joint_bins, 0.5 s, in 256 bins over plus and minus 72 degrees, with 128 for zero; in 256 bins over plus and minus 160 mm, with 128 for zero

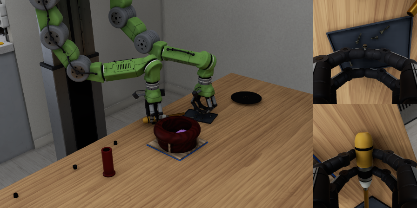R joints -44 4 13 79 40 -118 -66, 370 86 36, 1 0 -100, -87 50 -1, 22, tips 18 -20 145, 18 18 145, -18 19 145, -18 -19 145. L joints 13 -2 40 49 35 -108 25, 493 289 25, -3 -2 -100, -100 -7 3, 0, tips 19 6 129, 18 -7 129, -18 -6 129, -18 6 129. Torso joints 782. Base. Camera 1526 -1045 883, -64 64 -43, 72 69 -4

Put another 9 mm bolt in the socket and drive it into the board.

127 144 124 112 125 134 126 14 128 128 128 128 128 128 128 128 128 128 128 128 129 125 125 136 127 129 73 0 128 128 128 128 129 128 128 128 128 128 128 128 128 128 128 128
